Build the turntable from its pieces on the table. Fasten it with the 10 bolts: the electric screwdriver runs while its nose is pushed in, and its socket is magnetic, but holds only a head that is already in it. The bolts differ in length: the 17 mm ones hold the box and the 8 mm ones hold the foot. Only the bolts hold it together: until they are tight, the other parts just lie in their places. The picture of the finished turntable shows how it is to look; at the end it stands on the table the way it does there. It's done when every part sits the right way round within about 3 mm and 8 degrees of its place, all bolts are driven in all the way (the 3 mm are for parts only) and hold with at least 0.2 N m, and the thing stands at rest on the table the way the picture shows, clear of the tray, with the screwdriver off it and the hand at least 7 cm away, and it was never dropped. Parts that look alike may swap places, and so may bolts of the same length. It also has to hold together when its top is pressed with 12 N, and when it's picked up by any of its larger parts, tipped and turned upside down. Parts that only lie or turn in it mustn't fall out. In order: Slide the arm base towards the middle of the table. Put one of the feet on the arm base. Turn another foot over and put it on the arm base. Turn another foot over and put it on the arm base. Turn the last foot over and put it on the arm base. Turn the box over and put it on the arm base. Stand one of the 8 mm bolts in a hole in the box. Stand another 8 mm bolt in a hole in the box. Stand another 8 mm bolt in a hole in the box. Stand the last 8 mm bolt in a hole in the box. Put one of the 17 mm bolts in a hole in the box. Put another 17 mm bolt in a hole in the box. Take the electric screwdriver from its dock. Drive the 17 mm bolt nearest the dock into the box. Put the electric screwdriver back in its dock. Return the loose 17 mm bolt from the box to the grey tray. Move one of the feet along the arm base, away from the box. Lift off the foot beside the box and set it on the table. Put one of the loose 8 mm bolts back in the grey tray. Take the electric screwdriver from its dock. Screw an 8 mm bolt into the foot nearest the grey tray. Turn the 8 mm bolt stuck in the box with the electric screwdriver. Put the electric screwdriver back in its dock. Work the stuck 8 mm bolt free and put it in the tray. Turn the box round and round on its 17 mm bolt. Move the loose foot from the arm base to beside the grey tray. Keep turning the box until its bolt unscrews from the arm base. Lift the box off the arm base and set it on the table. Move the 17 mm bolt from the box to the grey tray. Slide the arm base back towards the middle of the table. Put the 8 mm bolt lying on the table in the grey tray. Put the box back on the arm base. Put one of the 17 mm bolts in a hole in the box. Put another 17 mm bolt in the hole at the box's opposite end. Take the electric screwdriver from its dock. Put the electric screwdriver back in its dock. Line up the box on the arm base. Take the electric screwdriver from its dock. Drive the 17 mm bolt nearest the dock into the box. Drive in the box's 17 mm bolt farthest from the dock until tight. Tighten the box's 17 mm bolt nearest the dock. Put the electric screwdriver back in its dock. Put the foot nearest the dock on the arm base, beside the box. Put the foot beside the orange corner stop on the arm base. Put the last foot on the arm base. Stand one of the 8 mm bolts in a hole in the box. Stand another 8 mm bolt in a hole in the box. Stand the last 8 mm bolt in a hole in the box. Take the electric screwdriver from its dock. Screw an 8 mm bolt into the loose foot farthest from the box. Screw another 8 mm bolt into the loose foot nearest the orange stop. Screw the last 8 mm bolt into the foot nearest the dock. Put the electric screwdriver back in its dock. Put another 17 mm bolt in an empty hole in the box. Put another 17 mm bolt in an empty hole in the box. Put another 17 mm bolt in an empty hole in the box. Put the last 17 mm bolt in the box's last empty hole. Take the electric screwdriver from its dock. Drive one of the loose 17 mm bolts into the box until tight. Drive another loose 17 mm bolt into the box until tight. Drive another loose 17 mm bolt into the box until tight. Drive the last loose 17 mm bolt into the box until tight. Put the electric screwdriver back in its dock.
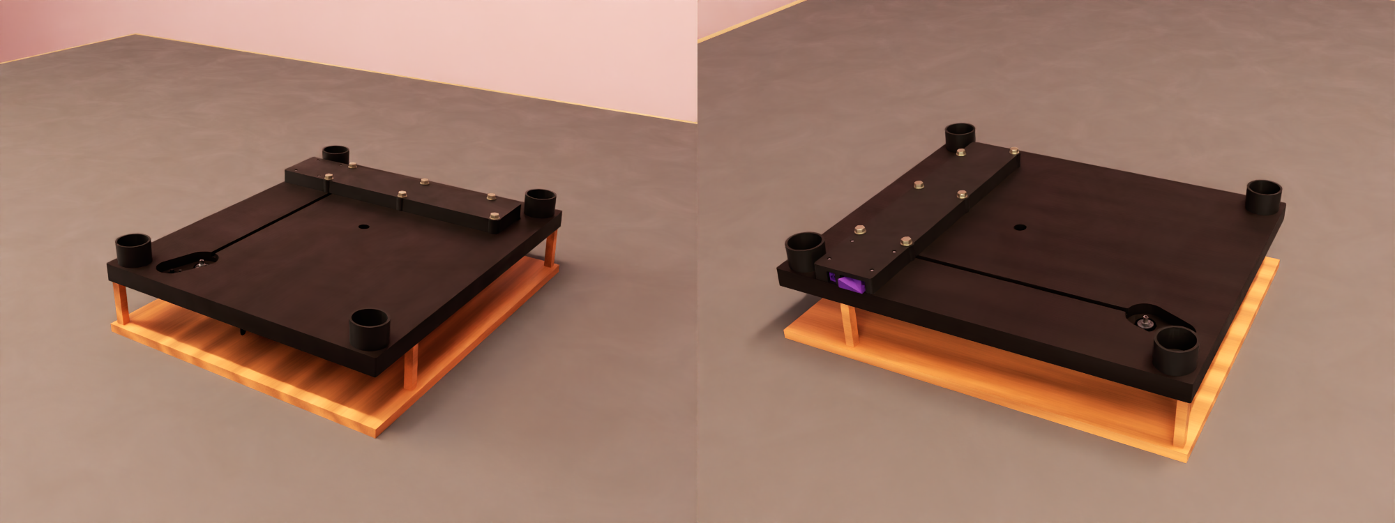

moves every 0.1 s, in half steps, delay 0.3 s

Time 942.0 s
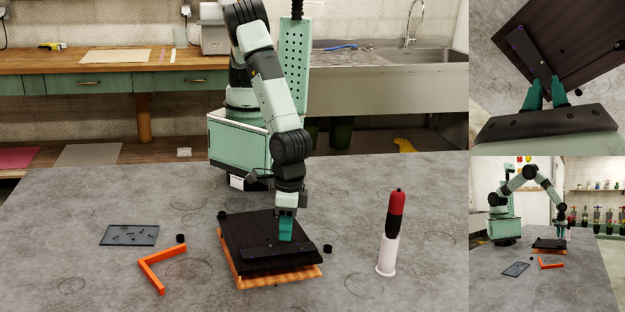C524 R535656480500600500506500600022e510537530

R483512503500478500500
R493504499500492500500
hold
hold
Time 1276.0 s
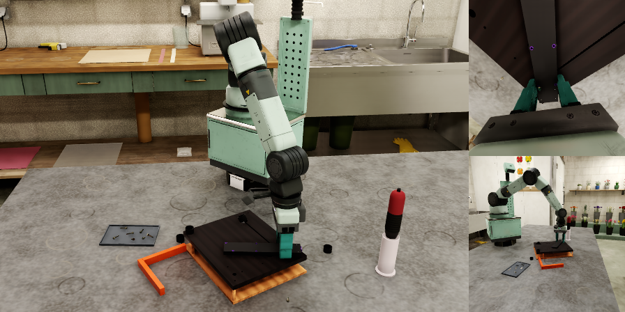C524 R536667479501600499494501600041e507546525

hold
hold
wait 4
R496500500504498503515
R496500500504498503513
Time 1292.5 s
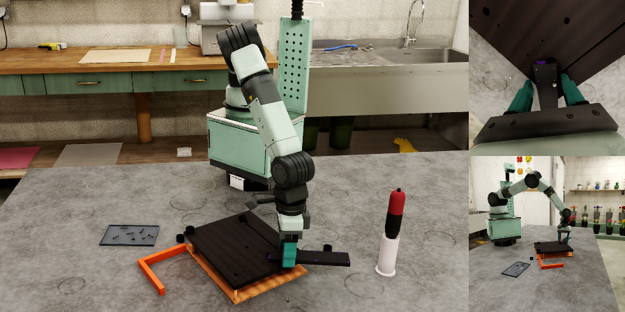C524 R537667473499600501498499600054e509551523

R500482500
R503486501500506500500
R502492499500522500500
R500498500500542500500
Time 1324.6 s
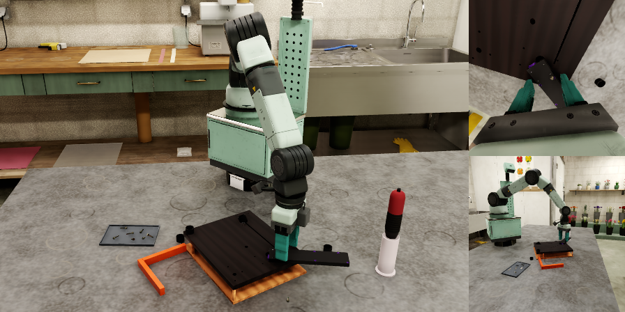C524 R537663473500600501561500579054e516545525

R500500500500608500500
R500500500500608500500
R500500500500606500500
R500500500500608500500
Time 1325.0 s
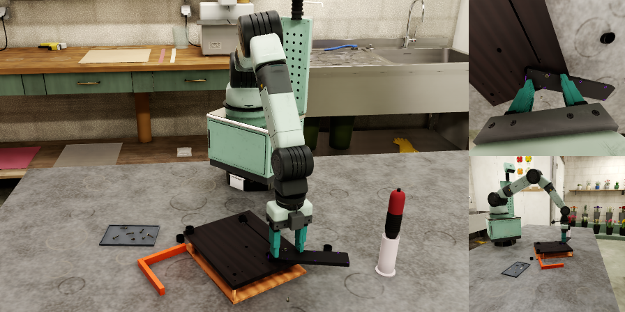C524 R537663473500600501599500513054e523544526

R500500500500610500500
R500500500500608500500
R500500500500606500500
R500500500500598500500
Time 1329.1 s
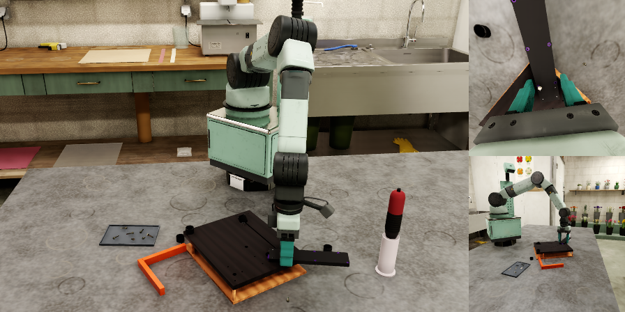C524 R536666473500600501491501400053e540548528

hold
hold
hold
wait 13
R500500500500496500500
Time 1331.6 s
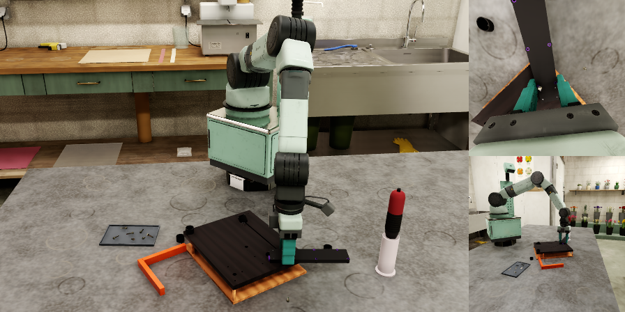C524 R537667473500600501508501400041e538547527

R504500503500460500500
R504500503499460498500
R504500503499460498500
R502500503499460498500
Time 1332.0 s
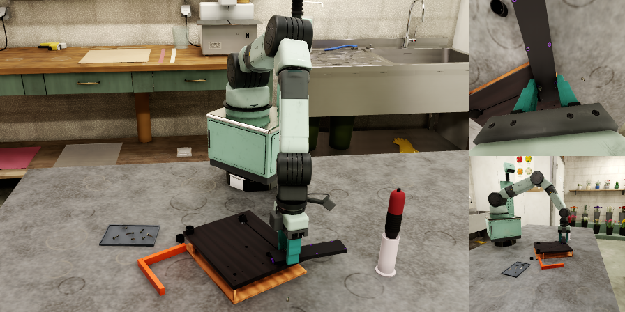C524 R538667473500600501538501407041e537547527

R502500503497460499500
R502500503498458501500
R500500500498456501500
R500500500498458501500
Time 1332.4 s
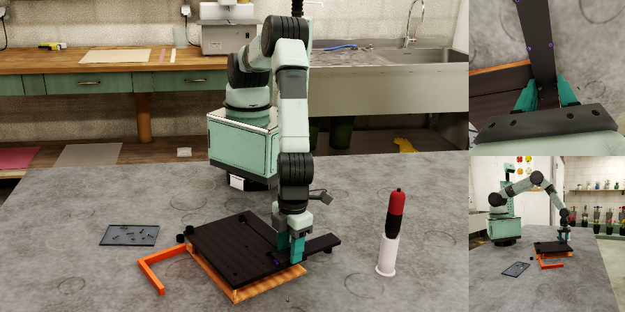C524 R539667474500600502559501420041e534546527

R498500501498460501500
R498500501497460499500
R498500501497460499500
R498500501499460498500
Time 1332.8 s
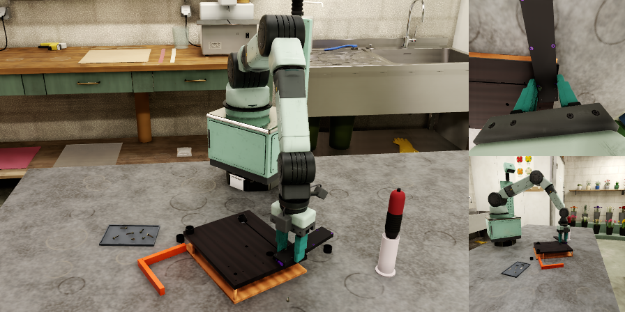C524 R539667475500600502578501437041e532545527

R497500502499460498500
R497500502499460498500
R497500504499462498500
R497500504499462498500
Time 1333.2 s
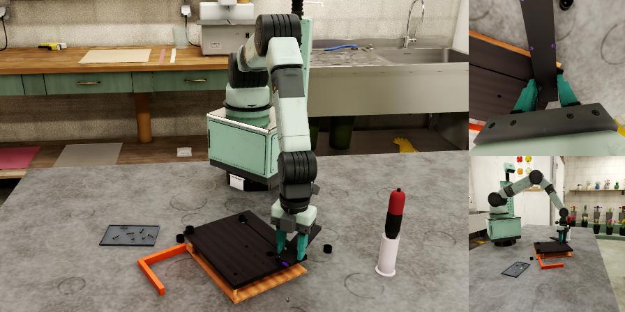C524 R540666476499600502592501461041e530545526

R496500505499462498500
R495500503499462498500
R495500503501462497500
R495500503501462497500
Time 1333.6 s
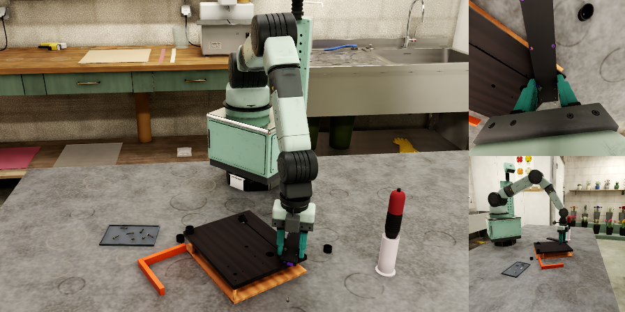C524 R540666476499600501599501487041e528545526

R495500503501460497500
R495500503501460497500
R495500503501460497500
R495500503501462497500
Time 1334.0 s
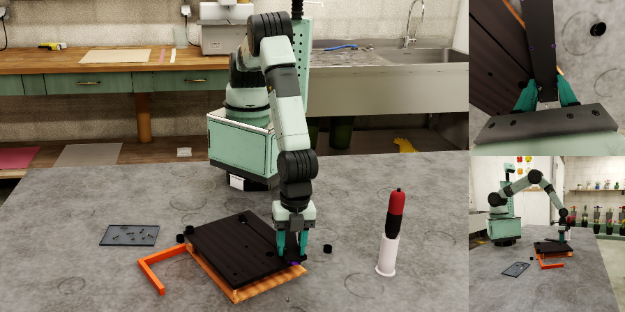C524 R539666477499600501599501514041e525544526

R495500503501462497500
R495502503501462497500
R494502501501460497500
R494500501501462497500
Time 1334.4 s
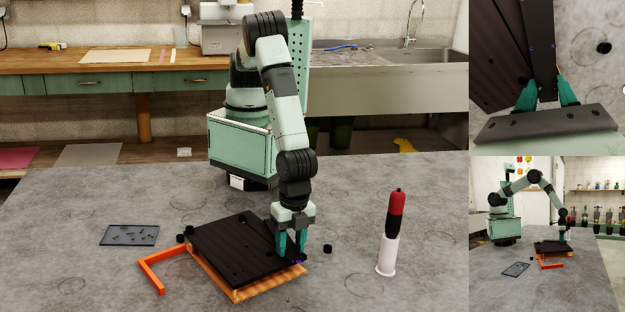C524 R539666478499600501592501540041e522544526

R494500501501462497500
R493500504503462498500
R493500504502460499500
R493500504502460499500
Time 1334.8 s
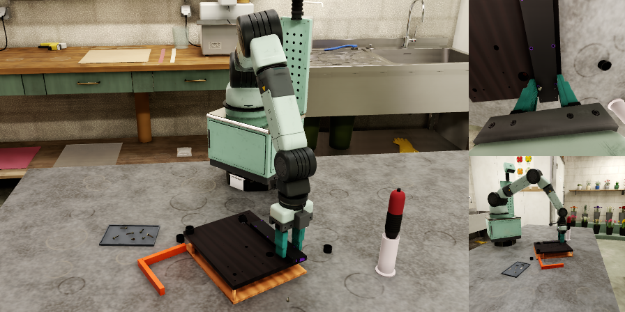C524 R538666478499600500578501563041e519544526

R494500501503462498500
R494500501503462498500e469510497
R494500501503462501500
R494502501503462501500
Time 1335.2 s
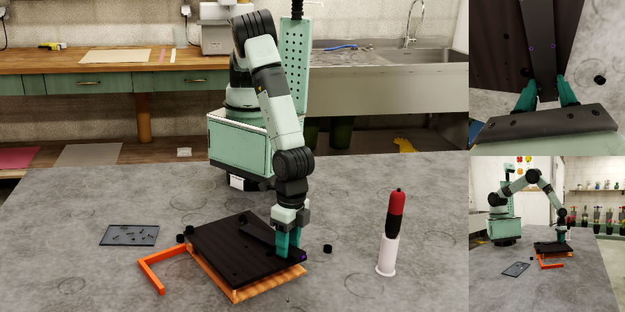C524 R538666479499600499558501582041e515544526

R494500501504462500500
R493500499504462500500
R493500499504462500500
R493500499503466501500
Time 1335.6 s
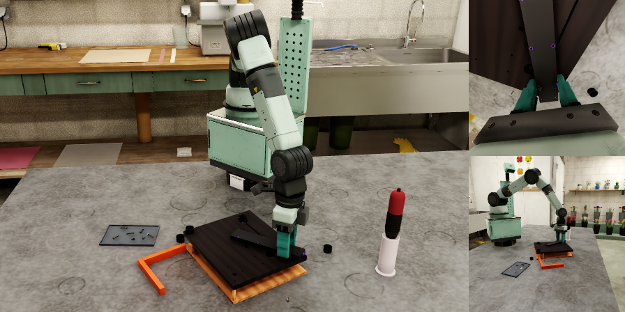C524 R537666479499600499534501594041e511545525

R494500501503472501500
R496500500503478501500
R496500500503484501500
hold
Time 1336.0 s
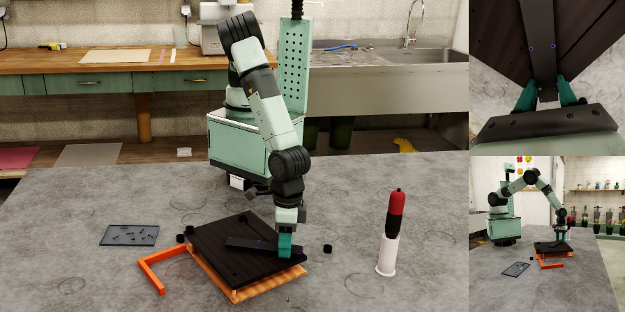C524 R536666479500600499509501600041e508546525

R498500501503496501500
hold
hold
hold
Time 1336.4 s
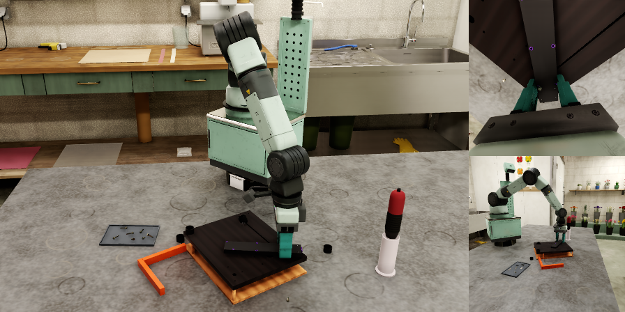C524 R536666479500600499500501600041e507546525

hold
hold
hold
hold
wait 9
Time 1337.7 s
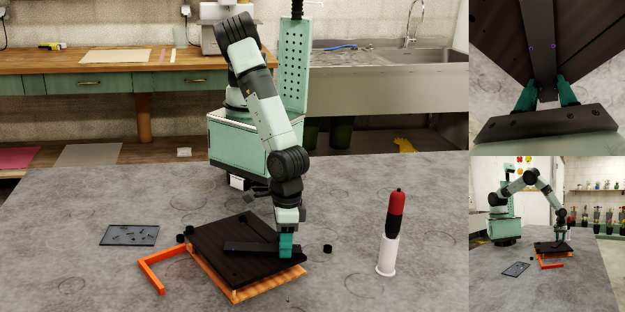C524 R536666479500600499499501600041e507546525

hold
hold
hold
hold
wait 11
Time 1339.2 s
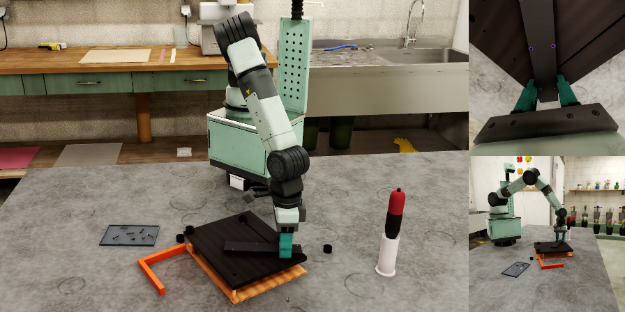C524 R536666479500600499499501600041e507546525

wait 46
R498498501503500501514
hold
hold
R503500501503500501500
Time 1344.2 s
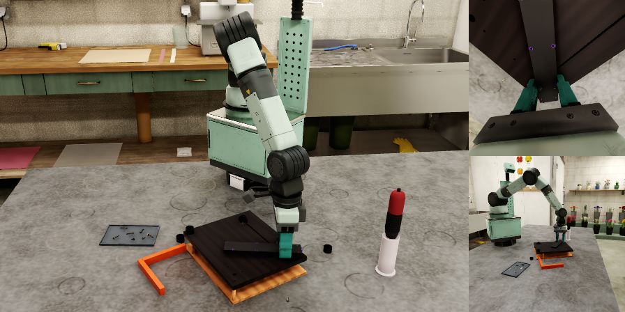C524 R536666479500600499499501600042e507546525

hold
R502494499
R500486500
R500482500
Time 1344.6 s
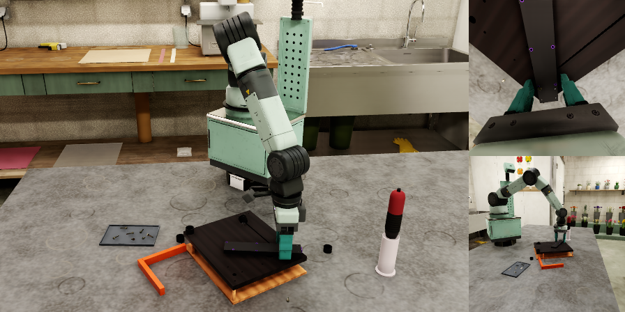C524 R535666479499600500499500600055e507547525

R500484500
R500490500500512500500
R500496500500528500500
R500500500500550500500
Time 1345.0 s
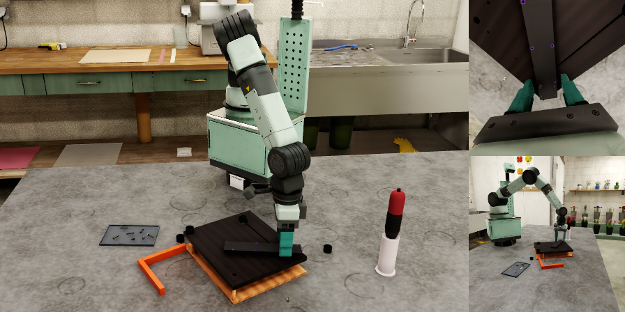C524 R536663479500600500499500600055e507545526

R500500500500572500500
R500500500500590500500
R500500500500600500500
R500500500500606500500
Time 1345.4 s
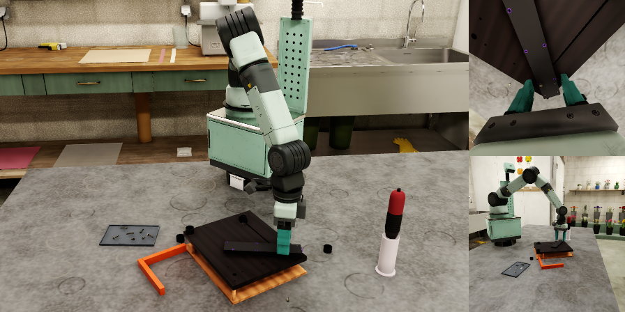C524 R536663479500600501532500595055e510543526

R500500500500606500500
R500500500500606500500
R499500498500606500500
R499500498500606500500
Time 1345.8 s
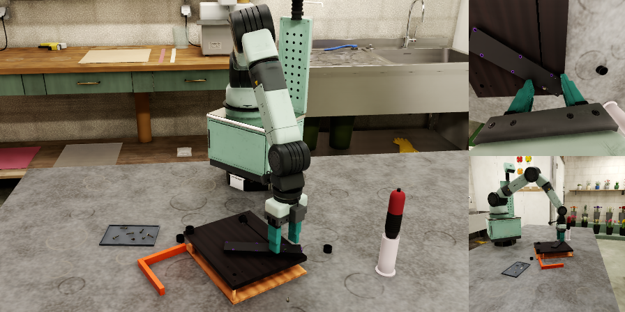C524 R536663479500600501592500539055e518541527

R500498500500606500500
R501498502500606500500
R501500502500606500500
R500502500500608500500
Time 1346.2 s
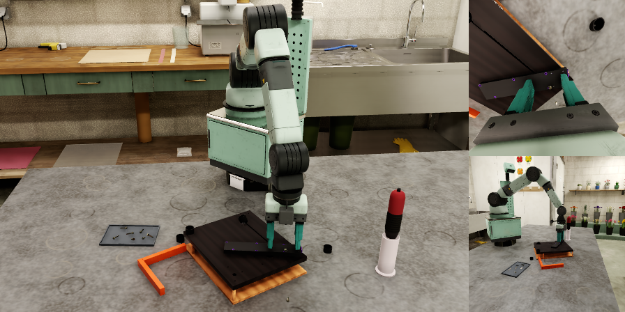C524 R536663479500600501594500465055e525540528

R500502500500608500500
R500500500500602500500
R500500500500592500500
R500500500500576500500
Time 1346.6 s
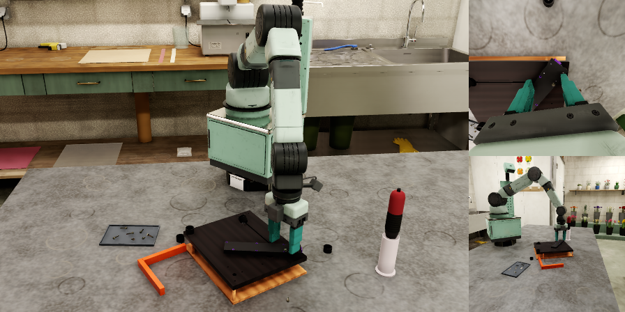C524 R536663479500600501551501414055e533540530

R500500500500558500500
R500500500500534500500
R500500500500514500500
hold
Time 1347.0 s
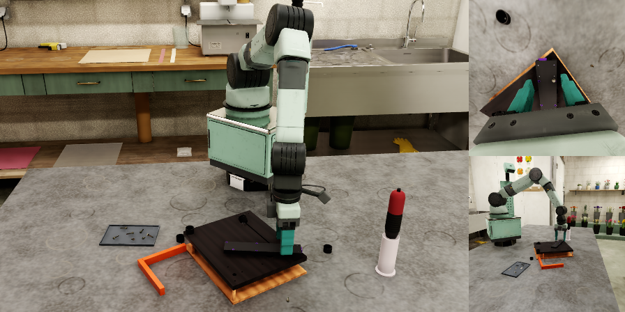C524 R536663479500600501497501400055e539541531

hold
hold
hold
hold
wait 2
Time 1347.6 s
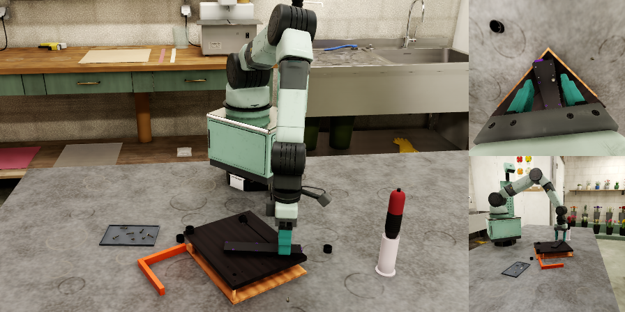C524 R536663479500600501491501400055e540541531

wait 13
R500500500500500500497
R500506500500500500507
R500512500500502500500
R500516500
R499514498
R499510498
R500508500
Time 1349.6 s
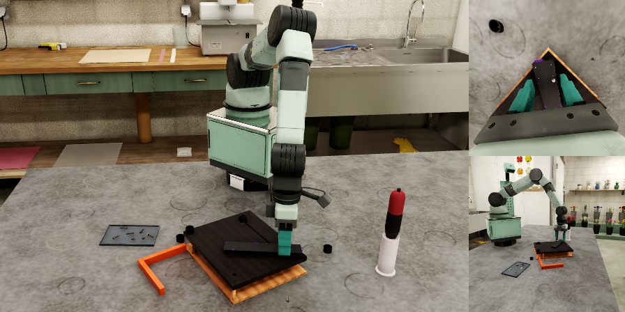C524 R536664479500600501490501400052e540543530

hold
hold
R500500500500500500460
R500500500500500500460
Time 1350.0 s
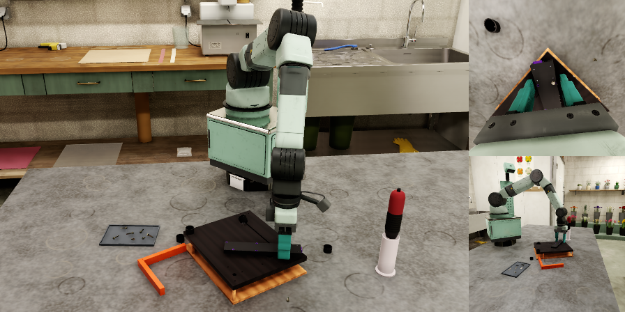C524 R536667479500600501490501400052e540544529

R500500500500500500460
R500500500500500500460
R500500500500500500490
R500500500500500500490
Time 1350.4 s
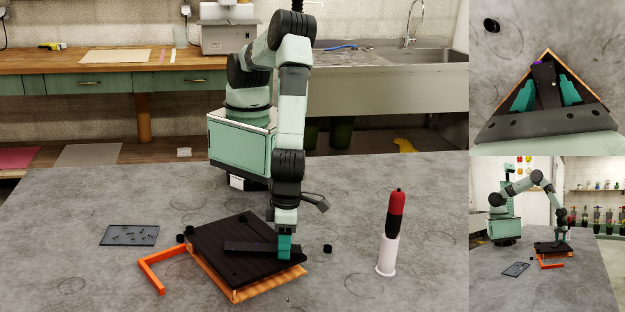C524 R536667479500600501490501400041e540544529

R500500500500500500490
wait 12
R500500500500498500500
R500500500500494500500
R497500499500486500500
R497500499500478500500
R497500499500470500500
R497500499500466500500
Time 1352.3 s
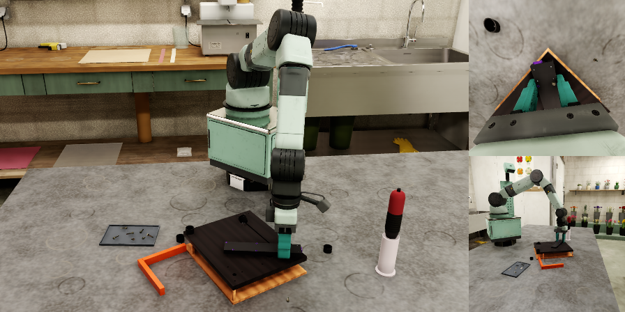C524 R535667479501600501494501400041e539544529

R495500498500460500500
R495500498500460500500
R496500497500460500500
R496500497500460500500
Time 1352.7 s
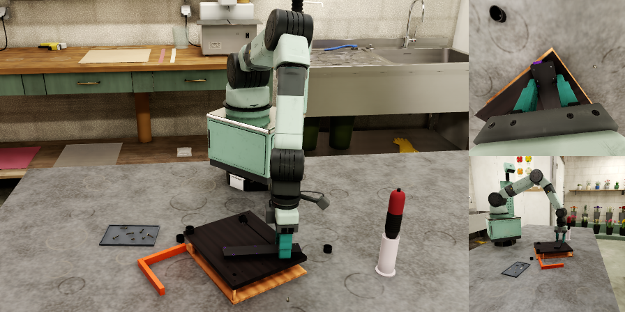C524 R535667479500600501513501401041e536544529

R496500497500460500500
R496500497501460502500
R496500497501458502500
R496500497500460500500
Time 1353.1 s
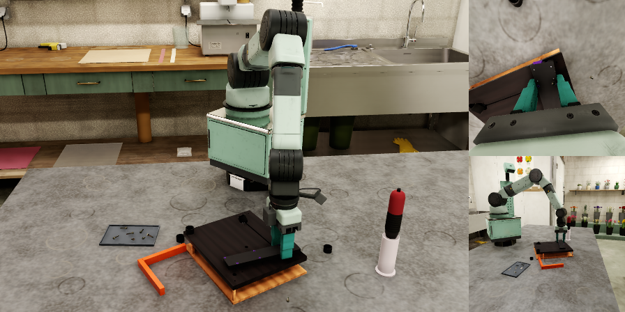C524 R534667478500600501540500408041e533543528

R496500497501460502500
R498500497501458502500
R498500497503460501500
R498500497503460501500
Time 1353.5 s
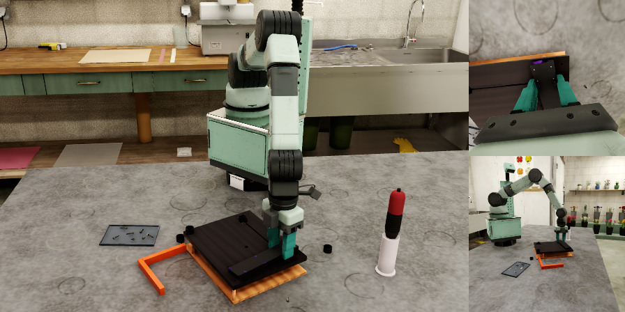C524 R533667478500600500567500426041e530543527

R498498497501460502500
R498498497501460502500
R497498495501460502500
R499498494501460502500
